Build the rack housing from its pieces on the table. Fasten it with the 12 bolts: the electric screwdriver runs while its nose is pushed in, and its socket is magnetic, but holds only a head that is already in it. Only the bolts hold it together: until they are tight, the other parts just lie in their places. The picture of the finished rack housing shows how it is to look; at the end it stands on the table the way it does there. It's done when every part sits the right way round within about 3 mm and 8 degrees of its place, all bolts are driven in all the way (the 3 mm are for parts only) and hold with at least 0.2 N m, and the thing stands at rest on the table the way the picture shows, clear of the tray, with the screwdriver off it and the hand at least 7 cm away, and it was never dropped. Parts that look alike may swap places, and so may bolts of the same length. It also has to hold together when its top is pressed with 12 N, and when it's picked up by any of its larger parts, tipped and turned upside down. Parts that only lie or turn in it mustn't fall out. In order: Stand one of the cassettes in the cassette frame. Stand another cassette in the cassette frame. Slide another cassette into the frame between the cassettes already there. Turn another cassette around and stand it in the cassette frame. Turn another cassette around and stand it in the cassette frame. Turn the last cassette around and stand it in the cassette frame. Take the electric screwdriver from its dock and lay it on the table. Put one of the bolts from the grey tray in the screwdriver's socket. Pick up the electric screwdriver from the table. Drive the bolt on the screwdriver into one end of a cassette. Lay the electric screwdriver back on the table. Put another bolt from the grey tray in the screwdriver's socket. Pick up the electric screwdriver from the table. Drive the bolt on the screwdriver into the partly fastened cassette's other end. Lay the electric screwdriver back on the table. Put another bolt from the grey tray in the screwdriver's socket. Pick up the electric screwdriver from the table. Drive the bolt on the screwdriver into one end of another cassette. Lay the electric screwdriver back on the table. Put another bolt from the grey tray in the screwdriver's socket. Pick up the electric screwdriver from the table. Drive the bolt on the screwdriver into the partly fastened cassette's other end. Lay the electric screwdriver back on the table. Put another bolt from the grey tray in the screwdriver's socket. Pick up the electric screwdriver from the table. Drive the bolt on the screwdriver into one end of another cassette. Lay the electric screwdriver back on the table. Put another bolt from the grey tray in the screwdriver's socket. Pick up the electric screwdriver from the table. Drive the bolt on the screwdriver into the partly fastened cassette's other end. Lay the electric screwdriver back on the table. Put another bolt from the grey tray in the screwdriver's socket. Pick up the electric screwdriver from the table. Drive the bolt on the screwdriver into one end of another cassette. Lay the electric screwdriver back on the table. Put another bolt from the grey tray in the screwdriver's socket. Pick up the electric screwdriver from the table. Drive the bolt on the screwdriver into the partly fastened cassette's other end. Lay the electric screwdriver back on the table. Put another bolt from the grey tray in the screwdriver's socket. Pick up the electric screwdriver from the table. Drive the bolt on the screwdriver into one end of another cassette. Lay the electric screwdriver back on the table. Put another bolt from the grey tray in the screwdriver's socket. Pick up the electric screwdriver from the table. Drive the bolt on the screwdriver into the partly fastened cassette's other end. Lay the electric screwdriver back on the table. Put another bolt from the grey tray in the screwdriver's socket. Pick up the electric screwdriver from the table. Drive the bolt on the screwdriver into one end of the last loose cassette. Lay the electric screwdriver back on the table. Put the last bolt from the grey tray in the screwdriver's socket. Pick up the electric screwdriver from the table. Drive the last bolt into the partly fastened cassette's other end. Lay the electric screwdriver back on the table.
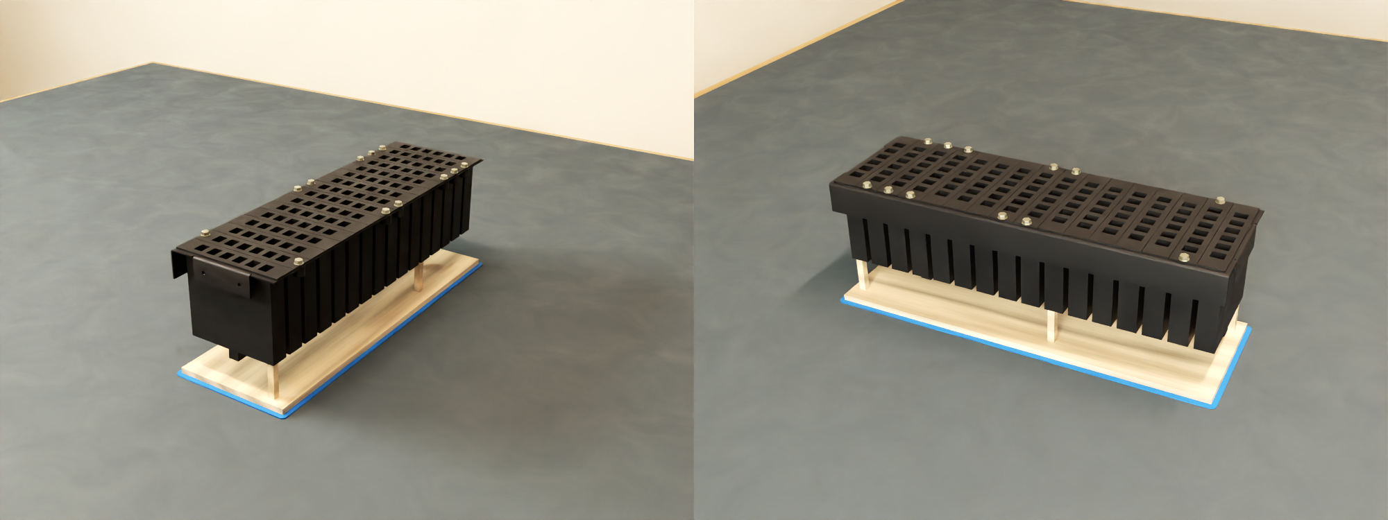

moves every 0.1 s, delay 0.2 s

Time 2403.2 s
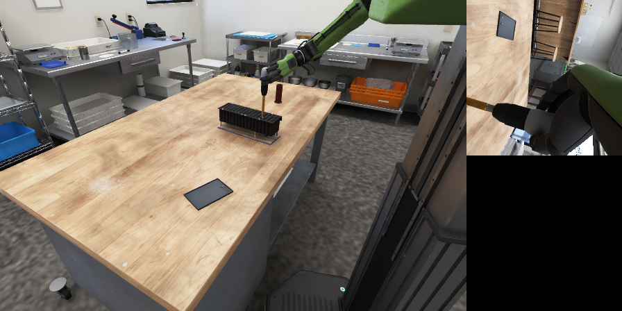C533 R532578520418547533462500407027t515525624i524569625m507567626r490543556e612502488

R500504497
R499502498500501500500
R499501499
hold
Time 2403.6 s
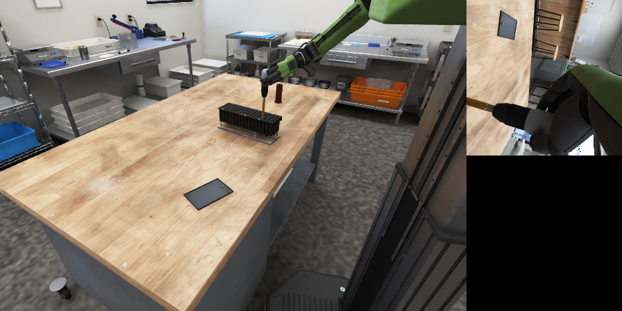C533 R533580519419547535461500408027t515525624i524569625m507567626r490543556e613503487

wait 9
R501501499
R501502499500501500500
R501503499
R500503500500502500500
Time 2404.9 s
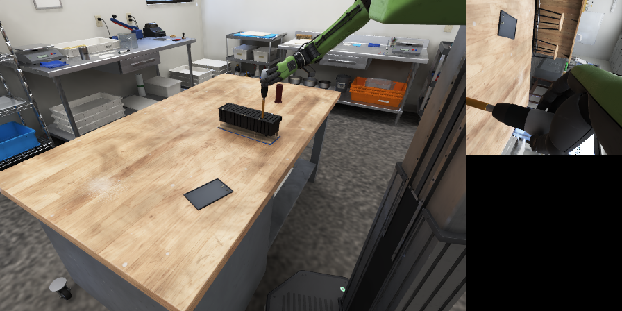C533 R533580518419547535461500408027t515525624i524569625m507567626r490543556e613504487

R500502500
hold
R500500499
hold
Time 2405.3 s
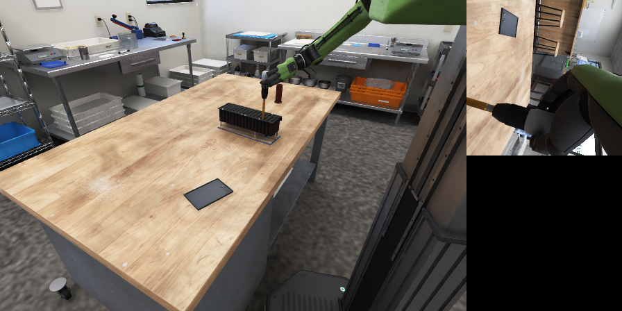C533 R533581518420547537458500409027t515525624i524569625m507567626r490543556e614505486

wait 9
Rt501524493i498487497m499490496
Rt502532488i498483495m499486494
R499500501500501500500t502533487m499485493
Rt502535486i498481494m499484493
R500501500500501501500
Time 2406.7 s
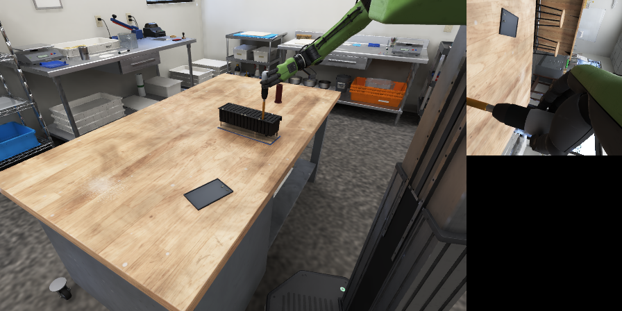C533 R533581518420547537458500409027t515526624i524568625m506566625r490543556e614505486

R501502500
R500502499500501500500
R500502499
R500503499500501500500
